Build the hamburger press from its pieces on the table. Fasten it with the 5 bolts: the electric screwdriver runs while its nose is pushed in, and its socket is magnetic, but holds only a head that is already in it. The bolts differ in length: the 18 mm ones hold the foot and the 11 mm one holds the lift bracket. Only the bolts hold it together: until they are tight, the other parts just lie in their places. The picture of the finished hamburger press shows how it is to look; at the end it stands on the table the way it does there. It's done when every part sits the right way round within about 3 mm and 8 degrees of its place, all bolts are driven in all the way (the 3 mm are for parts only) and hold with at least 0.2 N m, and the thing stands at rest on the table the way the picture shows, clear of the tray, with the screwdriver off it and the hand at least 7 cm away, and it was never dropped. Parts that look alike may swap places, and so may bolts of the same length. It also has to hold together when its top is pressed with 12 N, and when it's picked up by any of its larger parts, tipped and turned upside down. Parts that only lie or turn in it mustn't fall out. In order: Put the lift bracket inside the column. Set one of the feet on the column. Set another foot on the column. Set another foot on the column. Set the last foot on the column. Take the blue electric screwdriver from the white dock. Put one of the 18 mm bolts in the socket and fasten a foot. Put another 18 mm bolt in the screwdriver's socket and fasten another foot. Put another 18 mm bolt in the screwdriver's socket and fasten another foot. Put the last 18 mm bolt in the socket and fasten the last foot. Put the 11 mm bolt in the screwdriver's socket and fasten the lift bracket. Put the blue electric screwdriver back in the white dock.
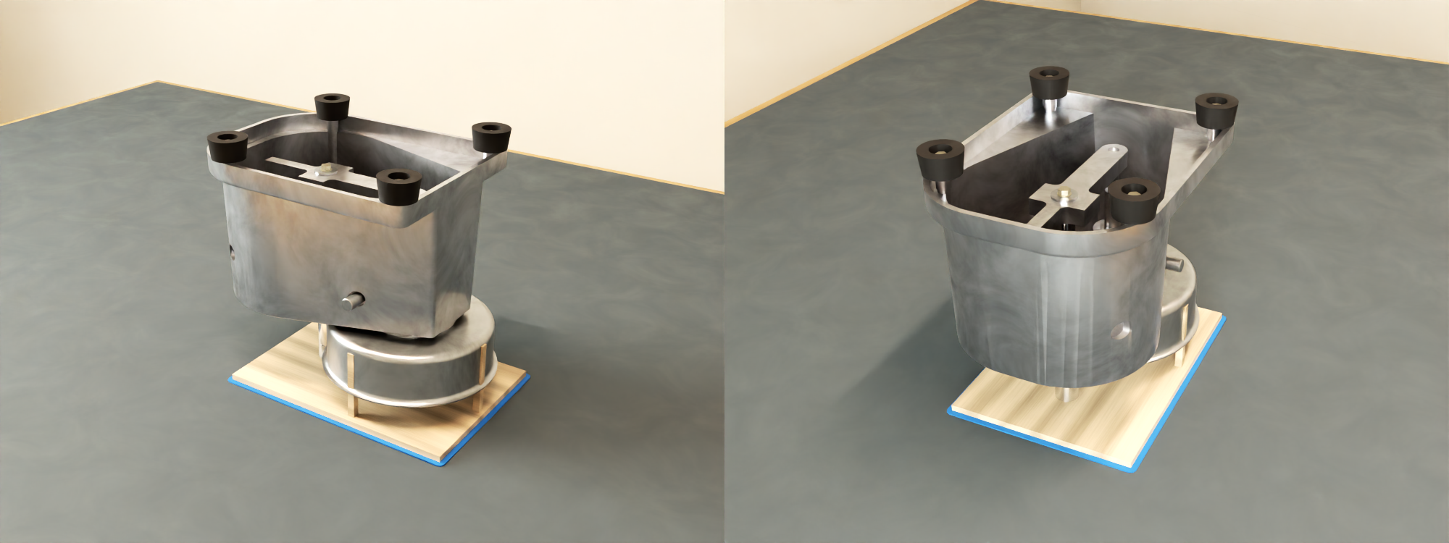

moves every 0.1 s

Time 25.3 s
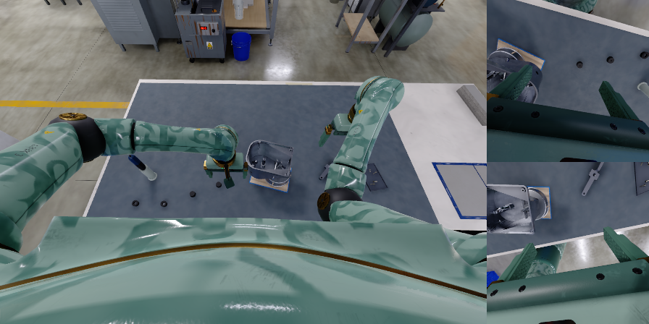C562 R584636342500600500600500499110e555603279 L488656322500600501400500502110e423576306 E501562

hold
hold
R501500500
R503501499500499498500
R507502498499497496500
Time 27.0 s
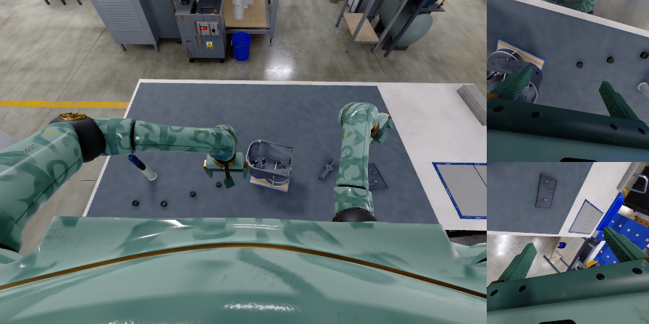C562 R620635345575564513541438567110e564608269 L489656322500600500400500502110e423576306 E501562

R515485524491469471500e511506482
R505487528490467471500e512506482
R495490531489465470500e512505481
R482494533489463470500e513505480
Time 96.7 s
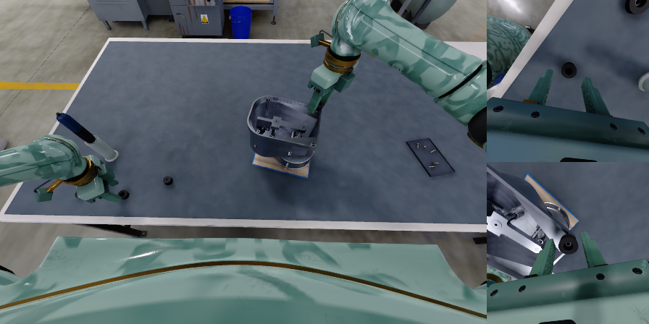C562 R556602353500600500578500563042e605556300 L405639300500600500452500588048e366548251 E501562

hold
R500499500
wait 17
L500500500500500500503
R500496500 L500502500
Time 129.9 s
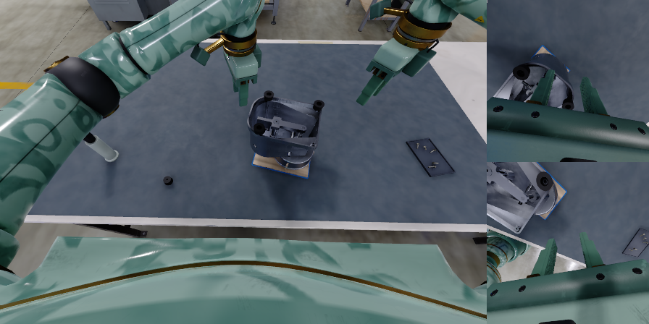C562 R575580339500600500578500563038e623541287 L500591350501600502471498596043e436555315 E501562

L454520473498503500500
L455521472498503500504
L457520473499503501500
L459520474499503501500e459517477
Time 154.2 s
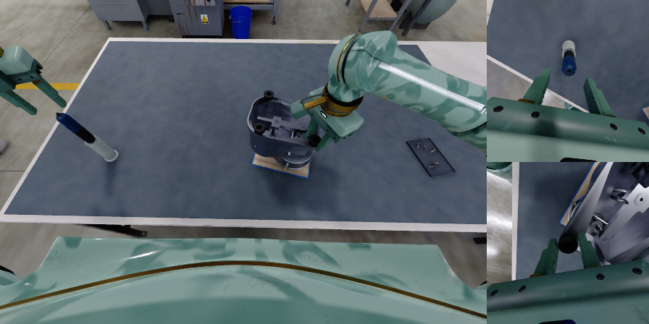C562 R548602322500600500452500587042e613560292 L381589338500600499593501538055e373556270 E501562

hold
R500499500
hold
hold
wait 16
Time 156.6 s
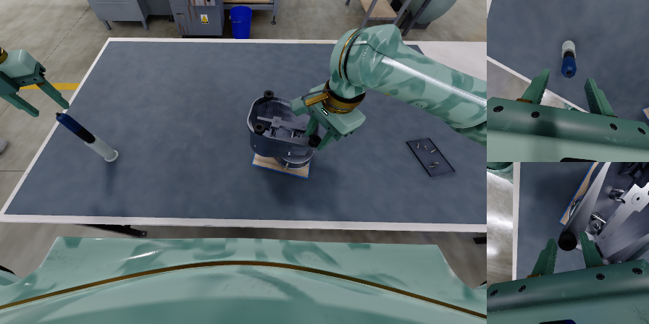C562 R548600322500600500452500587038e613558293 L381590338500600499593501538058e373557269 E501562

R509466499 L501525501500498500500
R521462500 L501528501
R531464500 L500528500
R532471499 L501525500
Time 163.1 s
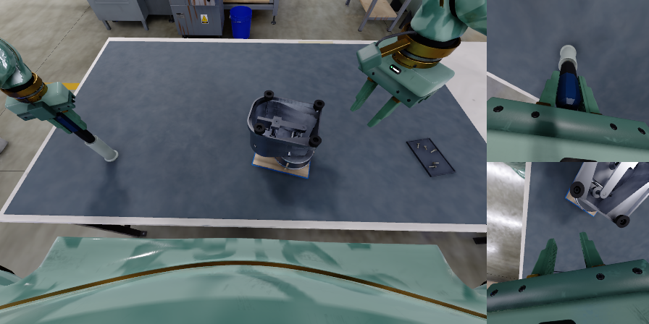C562 R567578322500600500452500587040e625541285 L382610338500600499592501540028e377568268 E501562

R515515504500502500500e505514490 L500476500
R522523507500504500485 L501464500
R529530510500506500500 L501454499
R533535513500507500478 L502449499
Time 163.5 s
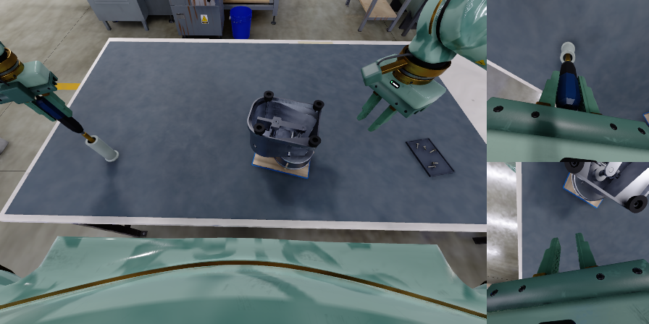C562 R575587326500600499456500590026e628549280 L382597339499600499592501540028e375560270 E501562

R534537514501508500500 L505446500500501500500
R535538514501509500495 L511446501e495465509
R534538514501509500500 L524454500501502500500e497465509
R533538514501509500500 L537464499500503500500e500469509
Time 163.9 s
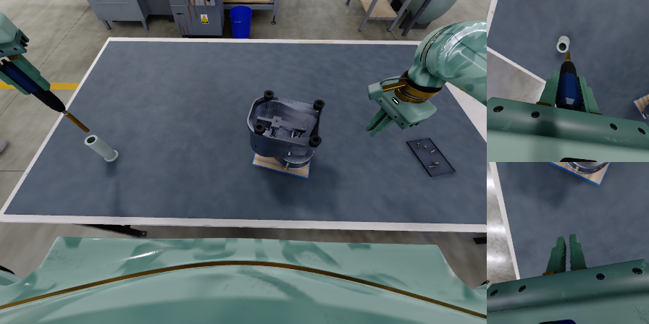C562 R591606332499600499470500595008e630556272 L390573339499600500593501537027e372545273 E501562

R533537513501509499500 L546473499500504499500e504473512
R532536511501508499500 L551480498500504499500e507477515
R528531510501506500500 L553485498500504499500e510481517
R522526508501504500500 L554488498500505499500e513483521
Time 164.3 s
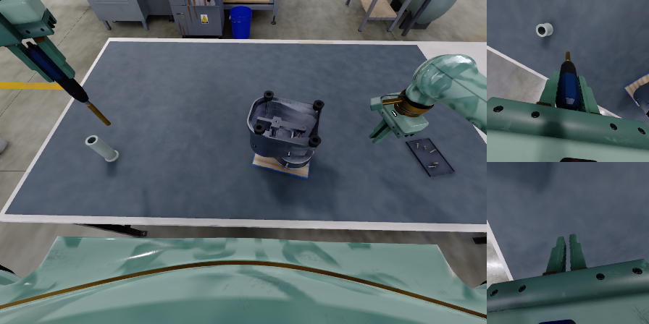C562 R604621337499600499480501598008e629562270 L411566338499600500595501532027e375536279 E501562

R515517506501503499500 L554489499500505500500
R509511504 L553490499500505500500
R504505502 L554489499500506499500
L555490498500506499500
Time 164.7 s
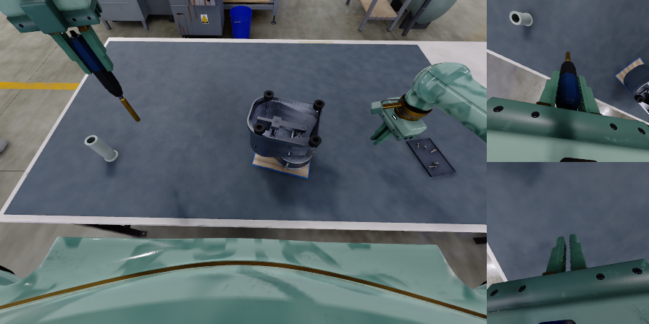C562 R608625338500600500482500598008e628564270 L435561338499600500597501524027e383530290 E501562

L554491497500506500500
L553491498500506500500
L553493498500505499500
L554494498500505499500
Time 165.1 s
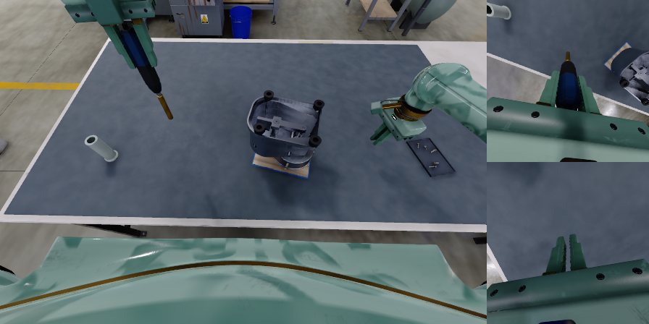C562 R608625338500600500482500598008e628564269 L458558337499600499599501516027e396525302 E501562

L554494498501506500500
L554494500501506500500
L553494500500505499500
L554493499500505499500
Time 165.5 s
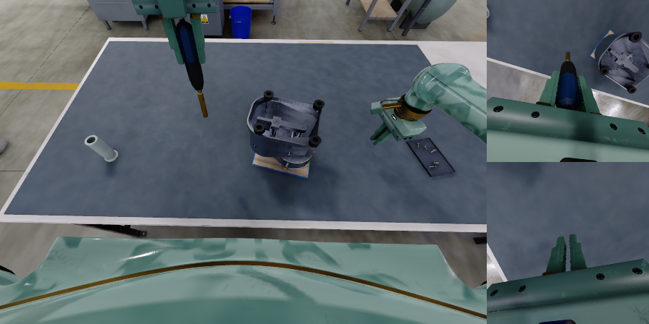C562 R608625338500600500482500598008e628564269 L481556337499600499600501507027e415521311 E501562

R500499500 L554493499501504499500e549497513
Re500500500 L555494500501504499500
L554494499501504499500
L552496499500504500500
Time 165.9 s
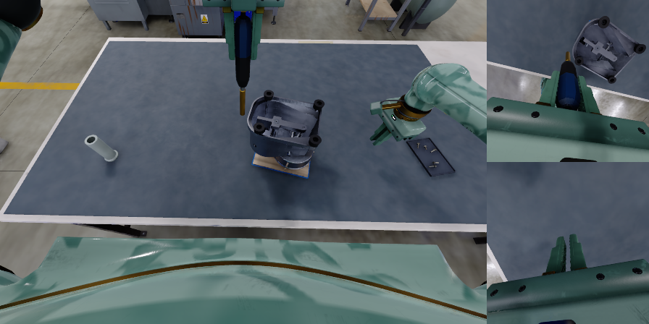C562 R608625338500600500482500598008e628564269 L505554337499600500600501501027e437519315 E501562

L545492499
L536494497501502499500
L525495498
L515496500500501499500
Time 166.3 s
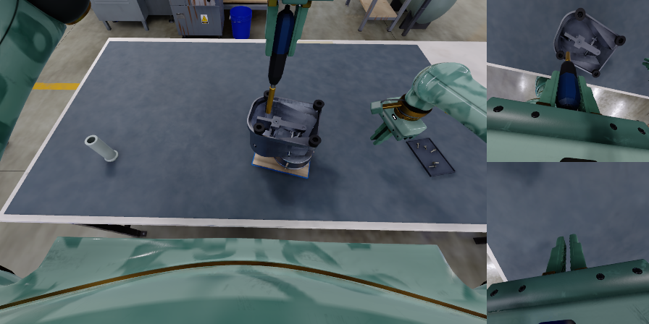C562 R608625339500600500482500598008e628564270 L519552337499600500600501499027e453517314 E501562

L507497501
hold
hold
hold
hold
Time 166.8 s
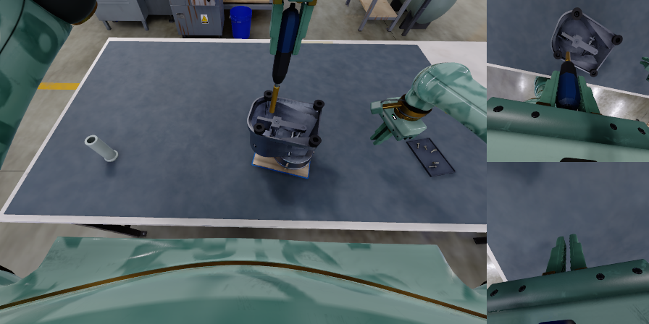C562 R608625338500600500482500598008e628564270 L520552337500600500600500498027e455517314 E501562

B500498500
B500491500
B500483500
B500475499
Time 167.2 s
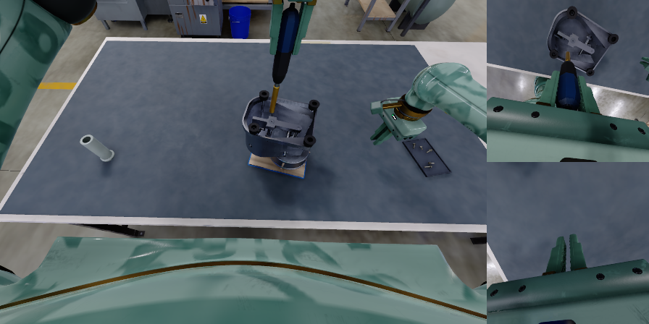C562 R608625338500600500482500598008e627564270 L520552337500600500600500498027e454517314 E501562

B500467499
B500461500
B500456500
B500453499
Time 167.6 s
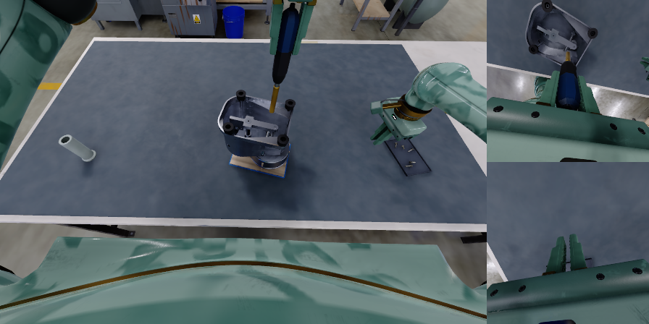C562 R608625338500600500482500598008e626564270 L520552337500600500600500498027e453517314 E501562

B500451499
B500450499
B500451499
B501454499
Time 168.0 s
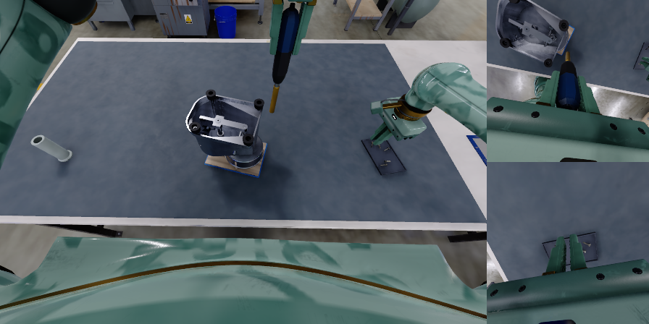C562 R608625339500600500482500598008e625564270 L520552337500600500600500498027e452517314 E501562

B501459499
B500465500
B500472500
B500479500
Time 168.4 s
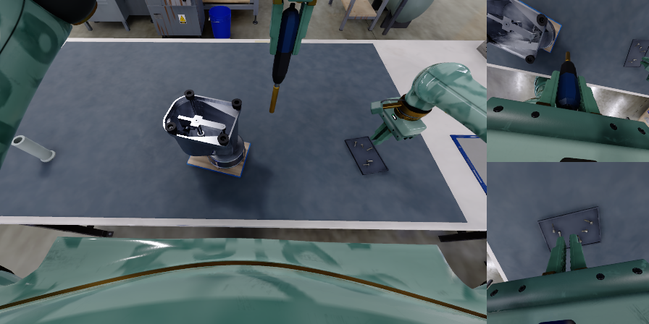C562 R607625339500600500482500598008e628564270 L520552337499600500600501498027e454517314 E501562

B500488500
hold
hold
hold
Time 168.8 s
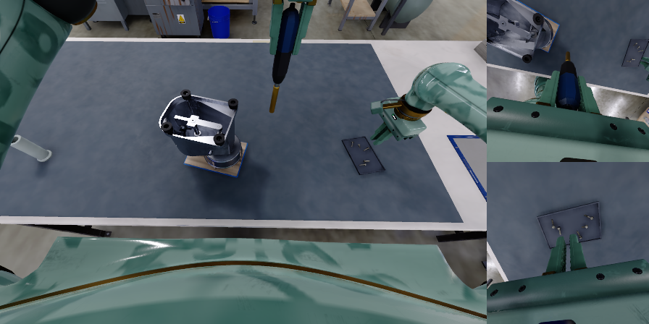C562 R608625338500600500482500598008e629564270 L520552337500600500600500498027e455517314 E501562

hold
hold
hold
hold
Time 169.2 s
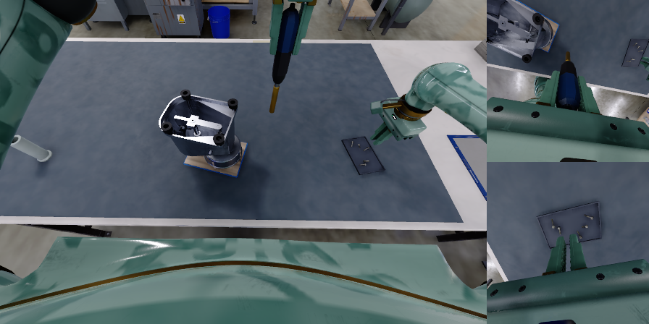C562 R608625338500600500482500598008e628564270 L520552337500600500600500498027e455517314 E501562

hold
hold
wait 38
R499501501500498500500
R498504503500494500500
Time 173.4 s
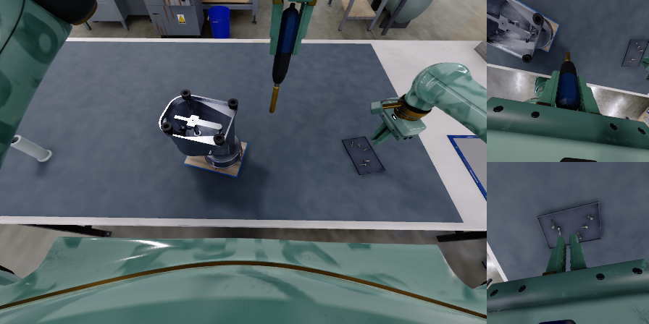C562 R608625339500600500481500598008e628564270 L520552337500600500600500498027e455517314 E501562

R497507507500487500500
R496510511500480500500
R494512514501472500500
R493515515501465500500
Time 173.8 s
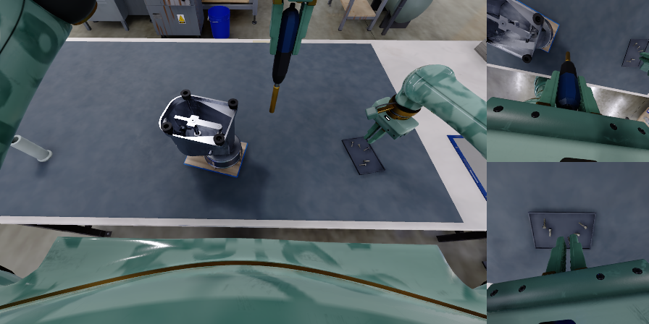C562 R606629343500600499459500591008e624568274 L520552337500600500600500498027e455517314 E501562

R494517513501463500500
R496517511501465500500
R497518507501472500500
R498518503500480500500
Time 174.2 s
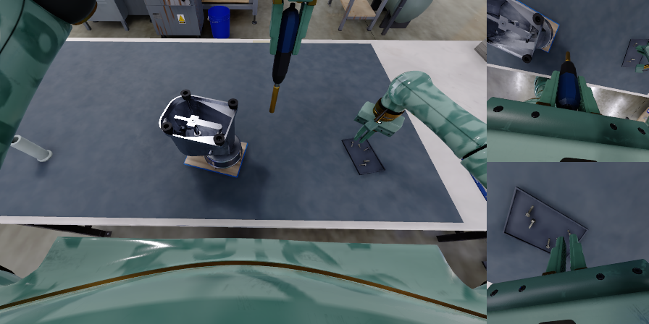C562 R604637348499600500418499558008e618573278 L520552337500600500600500498027e455517314 E501562

R499514501500489499500
R500509500501496499500
R499505499
hold
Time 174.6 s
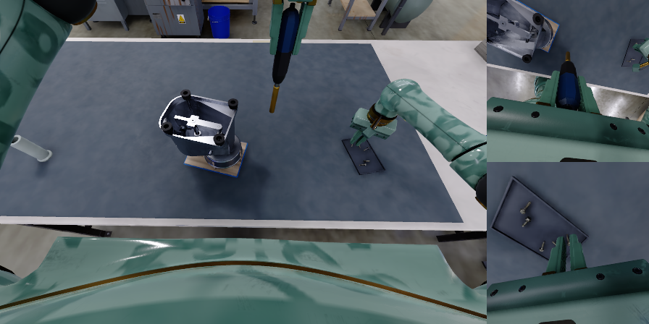C562 R603643349500600500411500545008e616575278 L520552337500600500600500498027e455517314 E501562

hold
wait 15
R500500500
R500501500
R500502500
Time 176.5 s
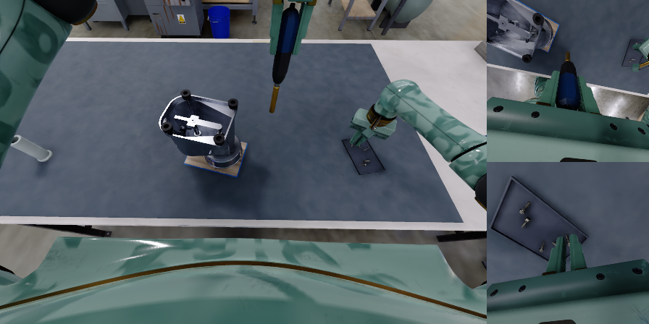C562 R603643349500600500411500546008e616575278 L520552337500600500600500498027e455517314 E501562

R501503500
R501504500
R501504500
R501504501500499500500
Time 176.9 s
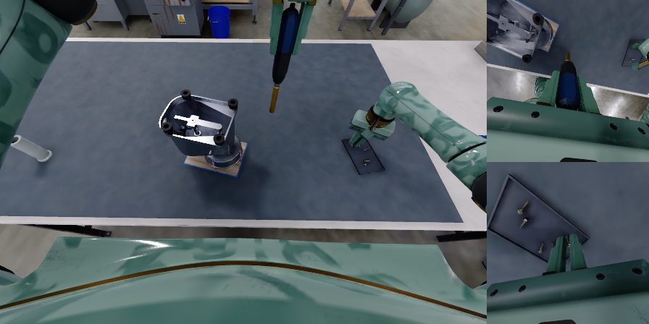C562 R604645349500600500411500546008e616576279 L520552337500600500600500498027e455517314 E501562

R501504501
R501504500
R501505499
R500505500
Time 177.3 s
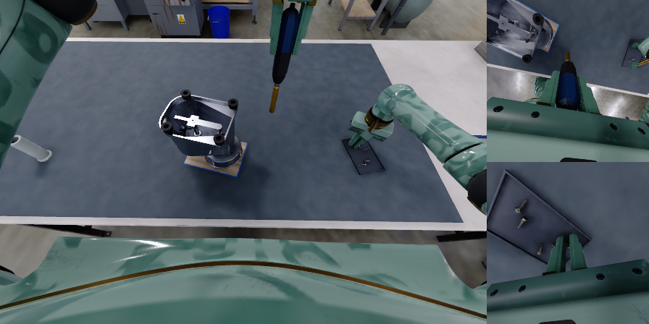C562 R604647349500600500411500545008e615577279 L520552337500600500600500498027e455517314 E501562

R499504500
R499504499
R500504499
R501504499
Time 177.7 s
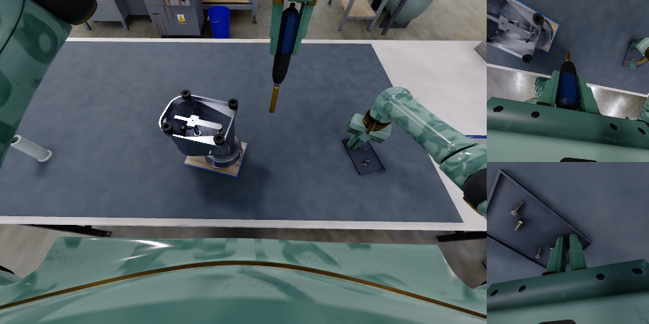C562 R604649349500600500411500545008e614578279 L520552337500600500600500498027e455517314 E501562

R500499499
hold
hold
R500499500
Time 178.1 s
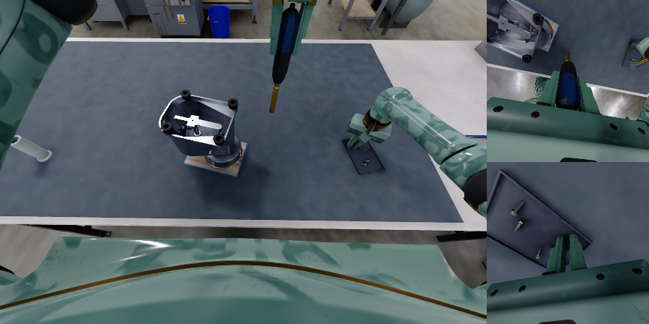C562 R604649349500600500411500545008e614577279 L520552337500600499600500498027e455517314 E501562

hold
hold
R500500500500500500492
hold
